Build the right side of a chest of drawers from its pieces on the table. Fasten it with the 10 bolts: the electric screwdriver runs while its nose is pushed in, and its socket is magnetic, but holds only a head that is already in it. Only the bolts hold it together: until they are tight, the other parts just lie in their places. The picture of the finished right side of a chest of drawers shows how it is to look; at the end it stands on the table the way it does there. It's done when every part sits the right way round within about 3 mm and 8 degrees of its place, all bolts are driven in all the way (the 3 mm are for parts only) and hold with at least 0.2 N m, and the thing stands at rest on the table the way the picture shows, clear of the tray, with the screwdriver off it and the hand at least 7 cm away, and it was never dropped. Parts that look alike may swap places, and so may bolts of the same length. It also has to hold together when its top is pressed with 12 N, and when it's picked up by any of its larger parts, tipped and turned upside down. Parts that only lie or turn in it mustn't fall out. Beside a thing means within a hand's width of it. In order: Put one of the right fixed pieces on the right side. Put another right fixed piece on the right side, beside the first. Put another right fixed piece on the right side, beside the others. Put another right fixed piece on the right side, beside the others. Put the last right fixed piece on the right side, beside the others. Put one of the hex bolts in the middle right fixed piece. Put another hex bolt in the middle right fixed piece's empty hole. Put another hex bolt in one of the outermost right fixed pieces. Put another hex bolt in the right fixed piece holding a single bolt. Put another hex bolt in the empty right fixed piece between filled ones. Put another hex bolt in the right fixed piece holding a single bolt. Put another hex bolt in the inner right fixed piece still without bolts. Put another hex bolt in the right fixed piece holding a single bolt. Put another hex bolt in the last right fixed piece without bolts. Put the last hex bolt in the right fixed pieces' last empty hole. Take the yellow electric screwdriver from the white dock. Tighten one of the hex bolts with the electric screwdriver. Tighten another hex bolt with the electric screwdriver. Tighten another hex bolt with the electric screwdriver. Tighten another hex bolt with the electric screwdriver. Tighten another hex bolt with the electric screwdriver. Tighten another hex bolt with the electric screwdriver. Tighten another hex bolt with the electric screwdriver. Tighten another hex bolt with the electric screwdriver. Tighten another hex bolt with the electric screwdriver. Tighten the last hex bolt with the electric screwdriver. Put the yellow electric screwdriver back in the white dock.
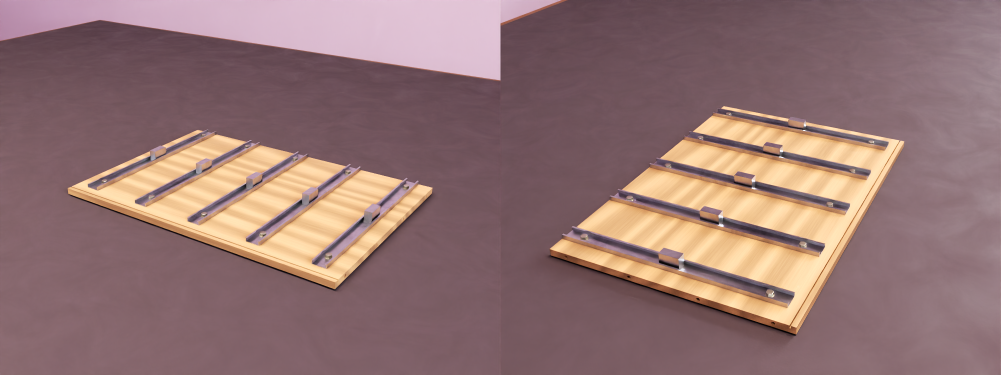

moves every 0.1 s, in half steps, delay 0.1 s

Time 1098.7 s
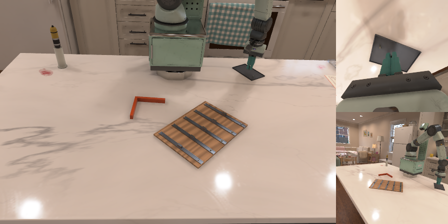C539 R611655536501600500412500547004e583522517

R474482409500496500500
R468488408500496502500
R462492406500496502500
R456494407500494500500
R452492406500492500500
